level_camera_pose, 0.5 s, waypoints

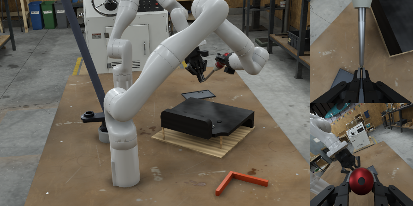R 279 572 1822, -25 28 93, 89 44 10, 37. L 190 684 1943, 29 90 -32, -77 3 -63, 2. Camera 814, -2 38 92, 100 4 0
R570643706475528593589544510037 L548671736529590468423503437002

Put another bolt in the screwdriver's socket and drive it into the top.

R570643706475528593589544510027 L548670735530590469423504436001
